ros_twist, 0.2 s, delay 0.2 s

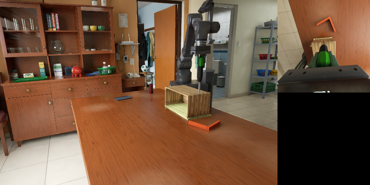R 162 611 1095, 0 0 -100, 97 26 0, 33. Base. Camera 626 1699 1210, -7 -97 -23, -100 8 -3

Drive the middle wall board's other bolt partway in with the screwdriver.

twist: {linear: {x: 0.000, y: 0.000, z: 0.000}, angular: {x: 0.00, y: 0.00, z: 0.00}}
gripper: {position: 0.000}
cmd_vel: {linear: {x: 0.000, y: 0.000}, angular: {z: 0.00}}
